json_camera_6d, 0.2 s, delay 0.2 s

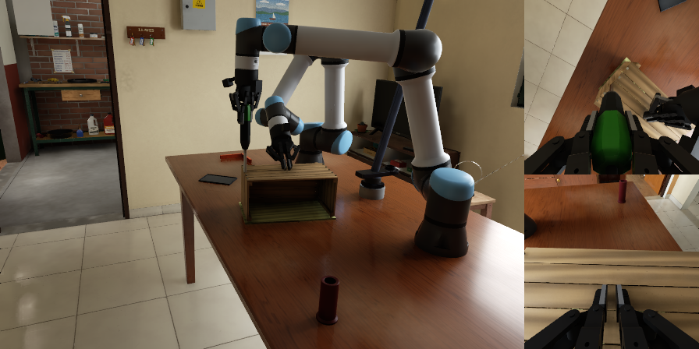R 86 -39 1332, 14 85 -51, -98 4 -20, 10. L -56 -194 1241, -5 94 33, 62 -23 75, 33. Camera 561, 2 -95 -31
{"right": {"position": [0.086, -0.039, 1.332], "rotation": [0.147, -0.530, -0.835, -0.979, 0.043, -0.199], "gripper": 0.010}, "left": {"position": [-0.056, -0.194, 1.241], "rotation": [-0.782, -0.243, 0.574, 0.621, -0.230, 0.749], "gripper": 0.033}}

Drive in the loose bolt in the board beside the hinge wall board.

{"right": {"position": [0.086, -0.035, 1.334], "rotation": [0.145, -0.525, -0.839, -0.979, 0.044, -0.197], "gripper": 0.010}, "left": {"position": [-0.060, -0.212, 1.258], "rotation": [-0.782, -0.247, 0.573, 0.622, -0.231, 0.749], "gripper": 0.024}}
